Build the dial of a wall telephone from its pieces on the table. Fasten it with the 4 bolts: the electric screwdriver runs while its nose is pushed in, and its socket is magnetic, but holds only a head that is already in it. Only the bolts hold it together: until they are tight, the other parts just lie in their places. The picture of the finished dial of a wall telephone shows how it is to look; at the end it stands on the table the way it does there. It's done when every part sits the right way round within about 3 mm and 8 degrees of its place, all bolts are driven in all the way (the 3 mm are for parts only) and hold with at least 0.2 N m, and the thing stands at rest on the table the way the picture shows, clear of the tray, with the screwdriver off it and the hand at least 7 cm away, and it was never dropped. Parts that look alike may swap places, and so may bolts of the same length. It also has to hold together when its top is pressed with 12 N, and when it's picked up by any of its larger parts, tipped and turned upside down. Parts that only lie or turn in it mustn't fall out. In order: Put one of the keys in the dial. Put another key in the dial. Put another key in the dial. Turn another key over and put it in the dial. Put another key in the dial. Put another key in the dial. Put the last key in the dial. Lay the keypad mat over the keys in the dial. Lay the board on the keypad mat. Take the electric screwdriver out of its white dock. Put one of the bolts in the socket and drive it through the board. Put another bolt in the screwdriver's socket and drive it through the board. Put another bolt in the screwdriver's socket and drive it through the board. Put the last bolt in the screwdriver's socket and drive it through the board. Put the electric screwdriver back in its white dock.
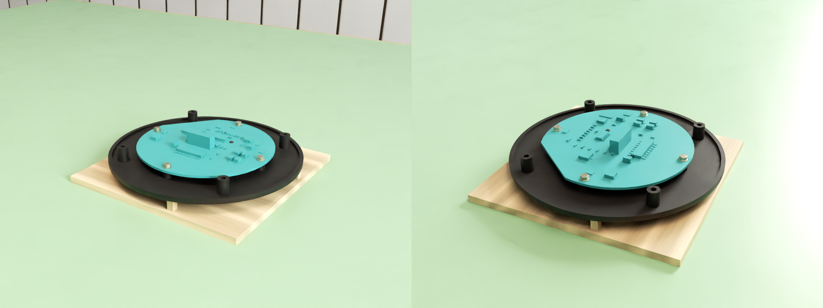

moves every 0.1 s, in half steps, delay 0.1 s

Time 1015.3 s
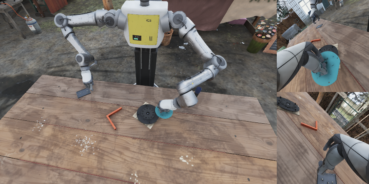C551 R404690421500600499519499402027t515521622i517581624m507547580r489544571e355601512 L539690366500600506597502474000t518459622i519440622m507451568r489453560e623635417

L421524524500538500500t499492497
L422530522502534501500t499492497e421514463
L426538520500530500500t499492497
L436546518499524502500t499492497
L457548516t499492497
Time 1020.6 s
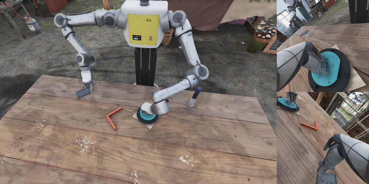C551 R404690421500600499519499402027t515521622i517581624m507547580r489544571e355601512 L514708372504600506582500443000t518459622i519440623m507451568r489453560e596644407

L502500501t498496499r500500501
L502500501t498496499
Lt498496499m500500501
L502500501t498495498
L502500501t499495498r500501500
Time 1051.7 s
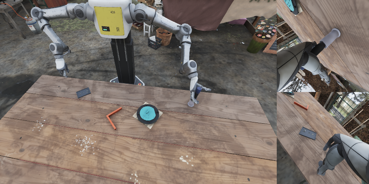C551 R339690460500600499519499402027t515521622i517581624m507547580r489544571e289601550 L617681391580527446560451563075t514478638i525392619m506381620r487375616e592627515

Lt511448475i500512497m500518499r499526499
Lt505479485i500506498m500509499r500514497
Lt503485488i500505498
Li500507498
Lt504485487i500508499
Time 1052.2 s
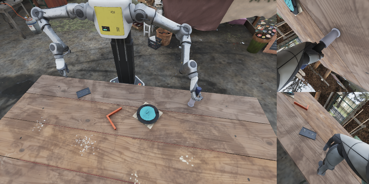C551 R339690460500600499519499402027t515521622i517581624m507547580r489544571e289601550 L617681391580527446560451563000t525417620i525407614m505409620r486415615e592627515

Lt504484486i500509498
Lt504482484i499510498
Lt504484486i499516495m500509496r500509496
L499498502t503487489i499520492m500516492r501515491
L500498500m500515491r501514491
Lm500513490r501513490
L503496500i500504501m500511489r500511489
Lm500510489r500510489
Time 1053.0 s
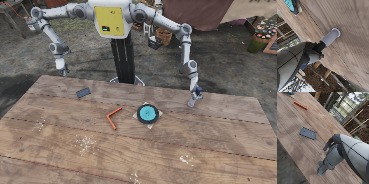C551 R339690460500600499519499402027t515521622i517581624m507547580r489544571e289601550 L617681391579527446560451563000t524420622i525411612m505427610r487431604e592627515

Lm500509488r500508488
Lm500507488r500506488
Lt503486489i500507498m500501499r500505491
Li500508495m500501499r500501499
Li499509495m500501498r500501498
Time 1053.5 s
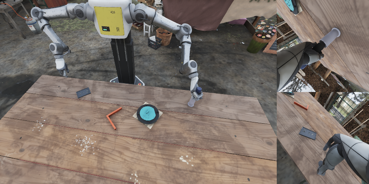C551 R339690460500600499519499402027t515521622i517581624m507547580r489544571e289601550 L617681391579527446560451563000t525418621i525408613m505439593r487444588e592627515

Li499510495m500502497
Li499511496m500502496
Li500511496m500502496r500502496
Lm500502496
Lm500502496
Lm500502496r500502496
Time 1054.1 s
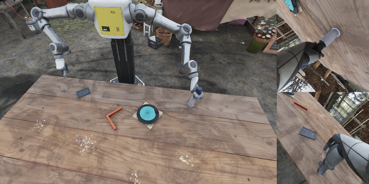C551 R339690460500600499519499402027t515521622i517581624m507547580r489544571e289601550 L617681391580527446560451563000t525418621i525410609m505440590r487446587e592627515

Lm500502496
Lm500502496
Lr500502496
L499492502m500502496
L499486502
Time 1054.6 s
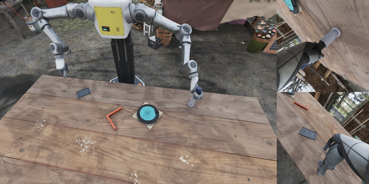C551 R339690460500600499519499402027t515521622i517581624m507547580r489544571e289601550 L617681391580527446560451563000t525418621i525410609m505441589r487447586e592627515

L499478502
L497468503502500501500m500502496
L496454502
L496440502
L499430502r500501496
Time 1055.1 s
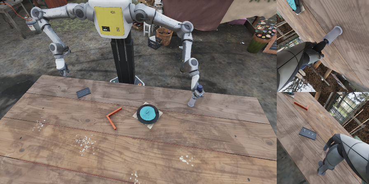C551 R339690460500600499519499402027t515521622i517581624m507547580r489544571e289601550 L617675390580527446560450563000t525419621i525411609m505442588r487448586e594621515

L502424501
L500426503
L499432504r500501496
L497442503
L499456502
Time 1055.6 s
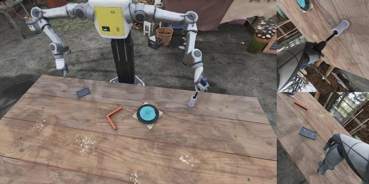C551 R339690460500600499519499402027t515521622i517581624m507547580r489544571e289601550 L617657391579527446560450563000t525419621i525411608m505442588r487449586e597603515

L499474502r500501496
hold
hold
hold
Lr500501496
hold
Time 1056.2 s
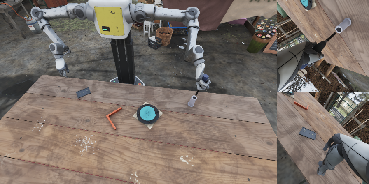C551 R339690460500600499519499402027t515521622i517581624m507547580r489544571e289601550 L617652390580527446560450563000t525419622i525411608m505442588r487449585e598598515

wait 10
Li500509498
hold
hold
Lm500501496r500501496
hold
hold
hold
hold
hold
hold
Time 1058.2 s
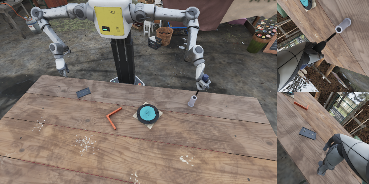C551 R339690460500600499519499402027t515521622i517581624m507547580r489544571e289601550 L617652390580527446560450563000t525419622i525413606m506443588r487449585e598598515

Li499508498
hold
hold
Li500508498r500501496
hold
hold
Li500508498
hold
hold
Li500508498
hold
hold
Li500508498
hold
hold
Li500508498
hold
hold
Li500508498
hold
hold
Li500508498
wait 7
Le499480492
Le497454482
Le497442476
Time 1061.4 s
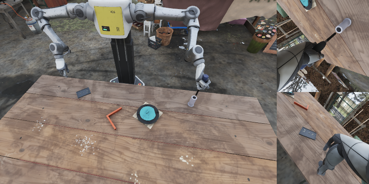C551 R339690460500600499519499402027t515521622i517581624m507547580r489544571e289601550 L617652390580527446560450563000t525419622i525415603m506443588r487450585e598596514

Le494444476
Le493450475
Le490452475
Le490456478
Le493472483
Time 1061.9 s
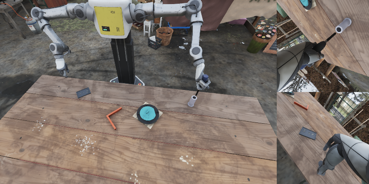C551 R339690460500600499519499402027t515521622i517581624m507547580r489544571e289601550 L617652390580527446560450563000t525419622i525415603m506443588r487450585e596583509

hold
hold
hold
hold
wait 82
R499494502t500503500i500497500
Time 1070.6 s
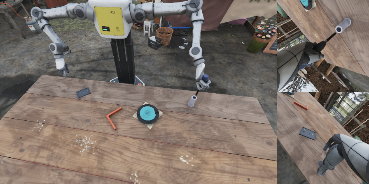C551 R339690460500600499519499402027t515521622i517581624m507547580r489544571e289601550 L617652390580527446560450563000t525419622i525415603m506443588r487450585e595580507

R501478498t501506500i501494500
R508468491500504497500t502510500i501491500
R520470480500516494500t502511500i501489500
R527480473499526492500t501505500i501495500
R524494470499532492500t500503499i500496499m500500499r500500499
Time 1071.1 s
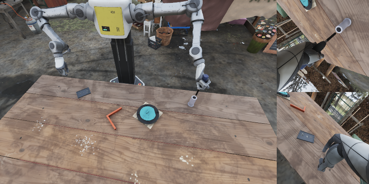C551 R342684456503600499512499401011t517531622i518570624m507547580r489544571e288600548 L617652390580527446560450563000t525419622i525415603m506443588r487450585e595579507

R522504472498534490500t500506498i501493497m500500497r500500497
R521512476498534490500t500508498i501491497m500500496
R520516477498534490500t500507499i501493498r500500497
R520518477496534489500t500505499i501496499m500500497r500500497
R521520479495534490500t500504499i501496499m500500497r500500497
